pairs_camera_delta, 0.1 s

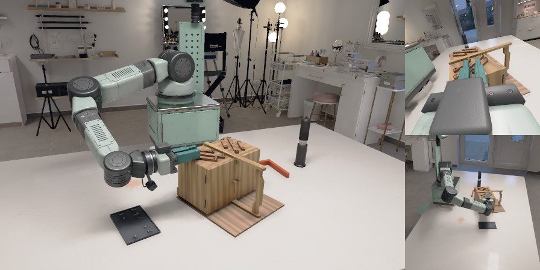R -24 51 895, 89 -18 42, 46 35 -82, 14. Camera 549, 2 -94 -35

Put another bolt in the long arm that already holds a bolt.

position x=+0 y=-7 z=-3 grip=+7
